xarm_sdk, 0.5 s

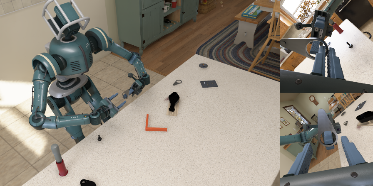R 445 -29 200, 0 100 0, 87 -1 -49, 57. L 436 28 178, 0 -100 -2, -50 2 -87, 6. Base. Camera 1326 -934 1199, -50 62 -61, 80 60 -4
right.set_servo_cartesian([444.7, -29.2, 199.8, -90.5, -60.6, 0.3])
right.set_gripper_position(438)
left.set_servo_cartesian([435.9, 28.2, 178.4, -91.4, -30.1, -179.1])
left.set_gripper_position(47)
base.move(0.0, 0.0, 0.0)

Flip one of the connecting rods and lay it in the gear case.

right.set_servo_cartesian([430.0, -96.3, 189.6, -116.9, -57.5, 23.1])
left.set_servo_cartesian([473.1, 101.3, 159.8, -113.9, -26.9, -168.8])
left.set_gripper_position(2)
